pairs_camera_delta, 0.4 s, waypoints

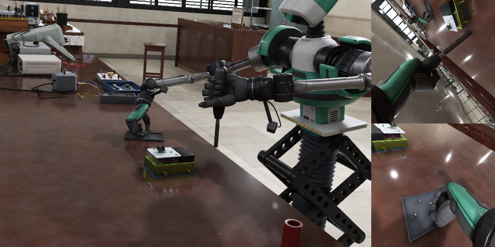R -163 58 1830, 22 97 8, -62 20 -75, 0, tips 18 39 105, 19 53 106, 7 44 67, -10 42 59, -21 41 54. L 32 -67 1235, -96 10 -26, 27 9 -96, 0, tips 35 -64 103, 20 -40 66, 6 -39 66, -9 -34 61, -22 -33 59. Base. Camera 540, 8 -96 -26

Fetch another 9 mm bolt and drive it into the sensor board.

R: position x=+0 y=+1 z=+1 rotation rx=+0.0 ry=+0.0 rz=-0.1 thumb thumb_x=+0 thumb_y=+1 thumb_z=+0 index index_x=+0 index_y=-1 index_z=+0 middle middle_x=+0 middle_y=+0 middle_z=+0 ring ring_x=+0 ring_y=-1 ring_z=+1 little little_x=+0 little_y=+0 little_z=+0 | L: position x=+0 y=+0 z=+0 rotation rx=+0.1 ry=+0.1 rz=-0.3 thumb thumb_x=+0 thumb_y=-1 thumb_z=-1 index index_x=+0 index_y=-7 index_z=-6 middle middle_x=-1 middle_y=-6 middle_z=-10 ring ring_x=-1 ring_y=-7 ring_z=-8 little little_x=+0 little_y=-7 little_z=-10 | base forward=+0 left=+0 turn_left=+0.0
